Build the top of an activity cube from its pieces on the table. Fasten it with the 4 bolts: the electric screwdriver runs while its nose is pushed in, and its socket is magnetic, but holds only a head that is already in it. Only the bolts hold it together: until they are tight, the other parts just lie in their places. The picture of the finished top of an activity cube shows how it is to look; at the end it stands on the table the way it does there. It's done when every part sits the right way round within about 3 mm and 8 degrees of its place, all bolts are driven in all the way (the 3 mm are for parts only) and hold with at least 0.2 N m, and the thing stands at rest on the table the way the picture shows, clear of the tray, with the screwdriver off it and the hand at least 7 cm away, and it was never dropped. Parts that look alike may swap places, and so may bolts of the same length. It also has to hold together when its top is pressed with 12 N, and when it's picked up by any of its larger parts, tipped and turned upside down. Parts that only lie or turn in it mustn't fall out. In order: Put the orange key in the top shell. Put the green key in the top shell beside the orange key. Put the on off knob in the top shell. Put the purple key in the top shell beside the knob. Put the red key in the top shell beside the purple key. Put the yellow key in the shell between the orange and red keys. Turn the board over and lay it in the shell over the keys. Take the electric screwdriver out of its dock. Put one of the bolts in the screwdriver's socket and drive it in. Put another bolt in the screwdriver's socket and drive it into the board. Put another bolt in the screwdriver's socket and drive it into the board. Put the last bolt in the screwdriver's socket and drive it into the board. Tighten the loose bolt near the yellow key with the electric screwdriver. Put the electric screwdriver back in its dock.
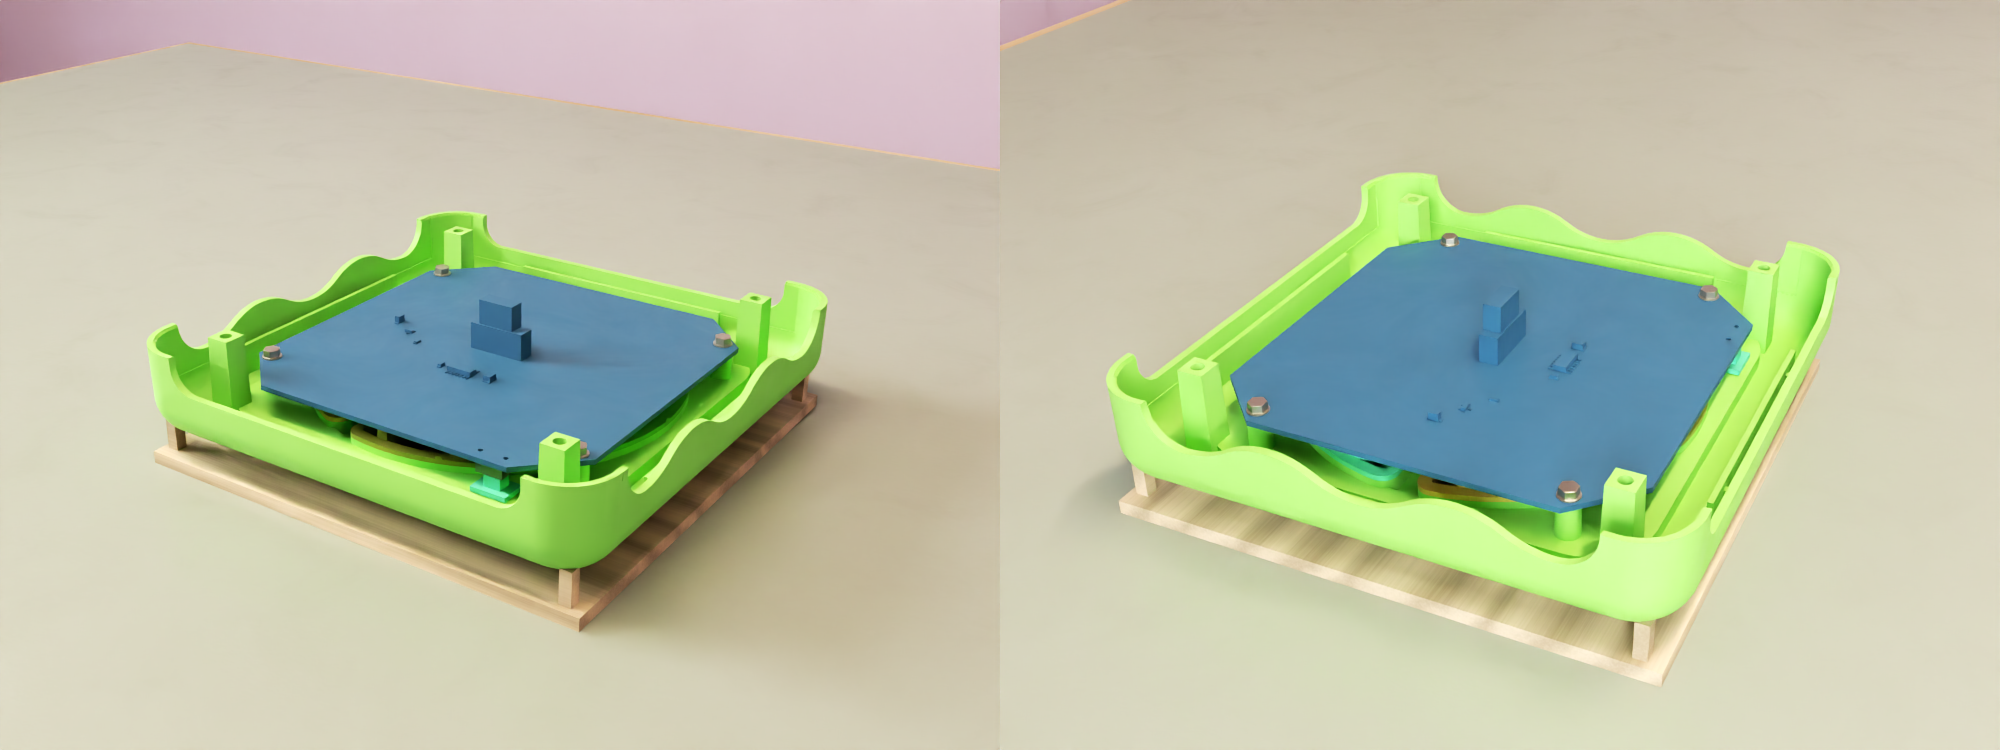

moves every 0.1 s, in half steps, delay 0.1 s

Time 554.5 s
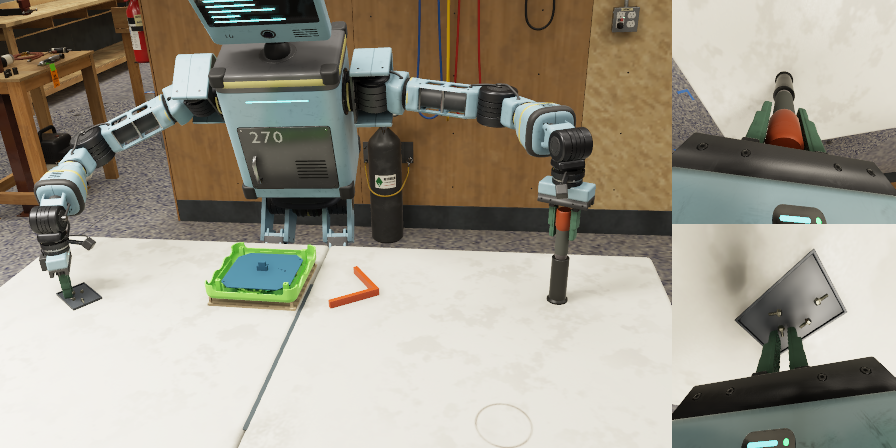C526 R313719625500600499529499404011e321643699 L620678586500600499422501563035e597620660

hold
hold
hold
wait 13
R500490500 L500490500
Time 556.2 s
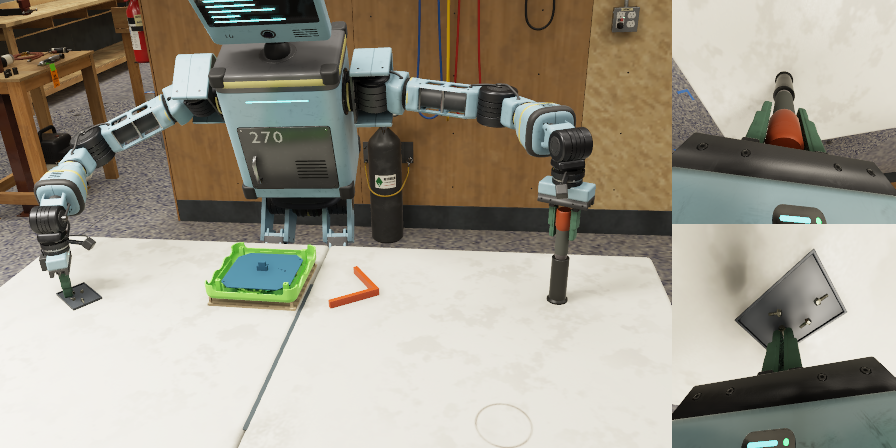C526 R313719625500600499529499404003e321643699 L620678586500600499422501563035e597620660

R500476500 L500474500
R504460501500502498500 L500446500
R513450506499504494500 L498420502
R535450507498506486500 L498404502
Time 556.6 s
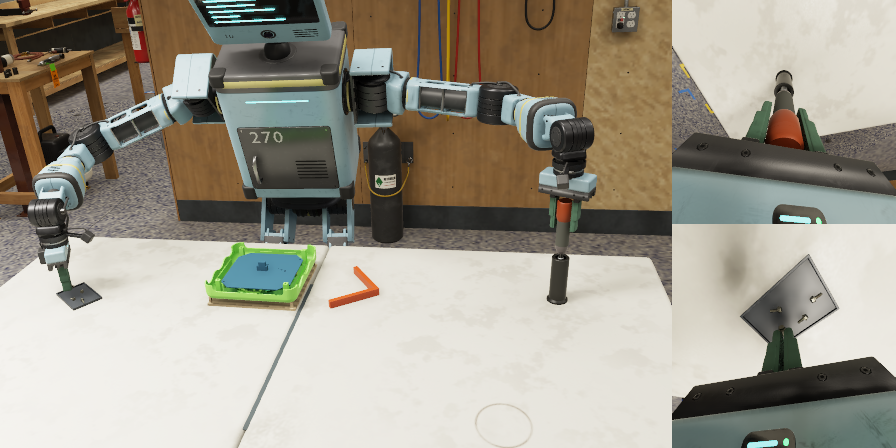C526 R314713625501600499528499404003e320641700 L620671586500600499422500563035e598619660

R558458509499510478500 L498400502
R575470511498514472500 L498410502
R585480511499516468500 L500424502
R589488512499518466500 L490438504
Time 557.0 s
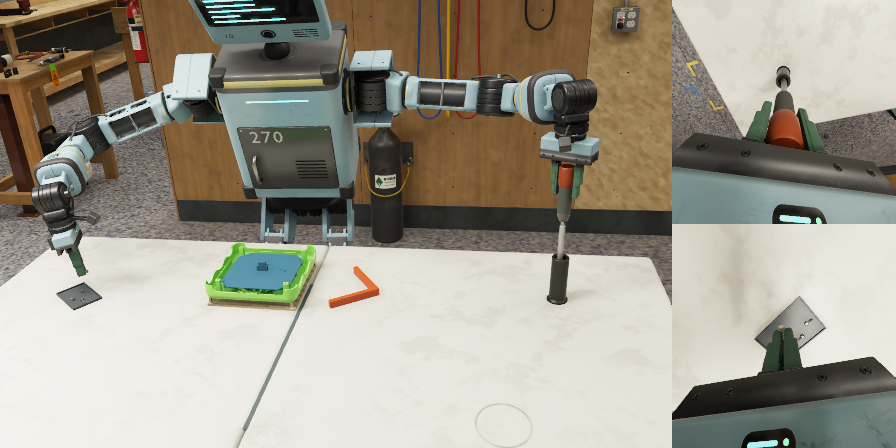C526 R327705627517598496519493402003e318637704 L620651587500600499422500563035e597615659

R589492512501518465500 L470448505500498502500
R589494512501516465500 L443458509501496504500
R589496512503516465500 L417468515501494506500
R591494514503516467500 L402476519501492508500
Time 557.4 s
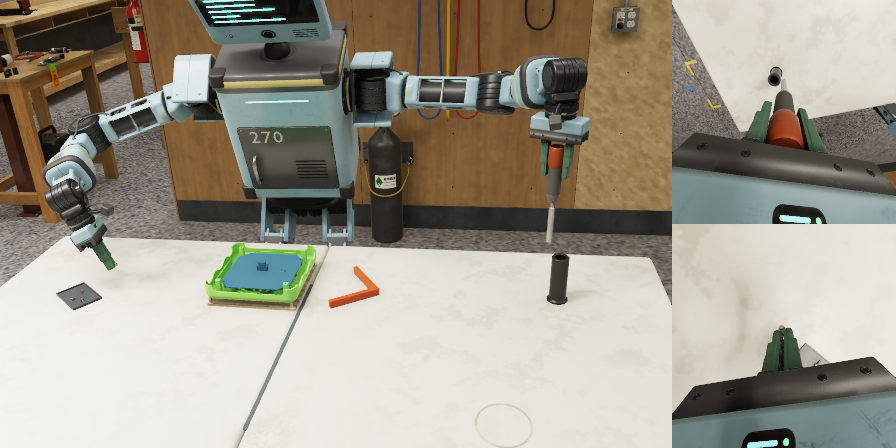C526 R346703629540591493504491401003e318636708 L611641588498600500421499561035e597613659

R591492514503516467500 L394480523502492510500e510496523
R591490512505514467500 L390482523504492510500
R593486510505514467500 L392486521504492510500
R590480508506512471500 L392494519504492510500
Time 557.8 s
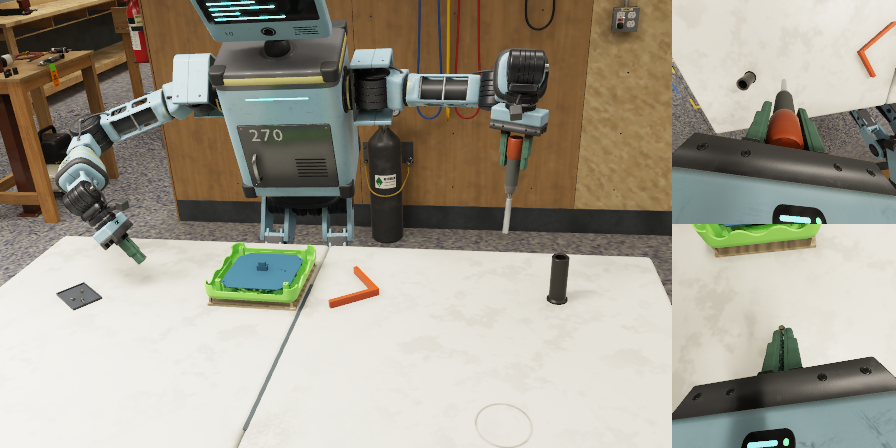C526 R366701632560579490491494401003e318637710 L589636593493600500417494556035e599612663

R584464505504510475500 L394490521502492510500
R567458502503506481500 L396492520501492508500
R546456499 L394492521504492510500
R528462496499500496500 L392494521504492510500e493496483
